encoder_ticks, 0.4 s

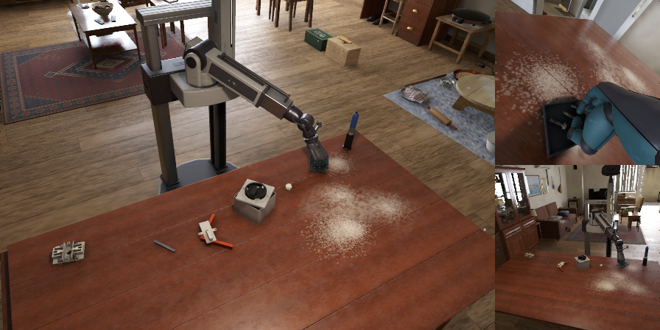R joints -35 70 101 -10 -41 33, 575 369 771, -14 10 -99, 98 18 -12, 0, tips 18 37 102, 19 59 103, 6 35 85, -9 31 77, -18 32 68. Torso joints 678. Base. Camera 1560 -610 1919, -65 38 -66, 48 88 3
1651,2846,101,1930,1585,2427,0,18,37,102,19,59,103,6,35,85,-9,31,77,-18,32,68,678,0,0,2048

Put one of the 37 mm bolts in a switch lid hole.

1652,2841,102,1933,1591,2426,0,18,35,104,19,61,104,7,36,86,-9,32,78,-18,33,70,678,0,0,2048
